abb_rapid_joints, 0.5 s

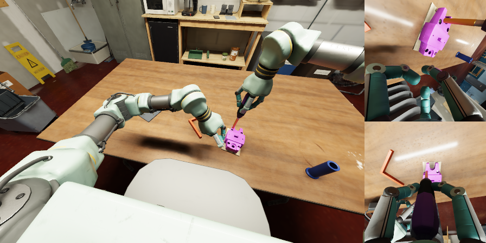R joints 105 34 -98 96 -110 105 -18, 515 -157 201, 0 4 -100, -70 -72 -3, 25, tips 0 -20 146, 19 11 147, -18 8 146. L joints 68 21 -73 116 -129 82 21, 406 -90 111, 0 -60 -80, 71 -56 43, 10, tips 0 -1 147, 16 -10 108, -17 -10 108. Torso joints 293. Base. Camera 101 16 562, 61 14 -78, 22 -98 0
T_ROB_R: MoveAbsJ [105.4,33.8,-98.1,96.4,-110.3,105.4,-17.6], vmax, fine, tool0;
T_ROB_R: g_MoveTo 25.4;
T_ROB_R: Set_thumb [0.0,-20.4,146.1];
T_ROB_R: Set_index [19.4,10.6,146.6];
T_ROB_R: Set_middle [-17.8,8.2,146.1];
T_ROB_L: MoveAbsJ [67.9,21.2,-73.4,115.9,-128.9,81.5,21.2], vmax, fine, tool0;
T_ROB_L: g_MoveTo 10.0;
T_ROB_L: Set_thumb [0.0,-0.6,146.7];
T_ROB_L: Set_index [16.3,-9.6,108.4];
T_ROB_L: Set_middle [-16.8,-9.7,107.9];
Set_torso [292.7];
Set_base [0.0,0.0,0.0];

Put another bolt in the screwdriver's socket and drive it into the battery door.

T_ROB_R: MoveAbsJ [105.5,33.8,-98.0,96.4,-110.3,105.5,-17.7], vmax, fine, tool0;
T_ROB_R: g_MoveTo 10.7;
T_ROB_R: Set_thumb [-1.0,-13.4,143.1];
T_ROB_R: Set_index [8.7,4.5,141.4];
T_ROB_R: Set_middle [-9.8,4.6,142.4];
T_ROB_L: Set_thumb [0.0,-0.3,146.9];
T_ROB_L: Set_index [16.5,-9.7,108.4];
T_ROB_L: Set_middle [-16.6,-9.6,108.4];
Set_base [0.0,-0.1,0.0];
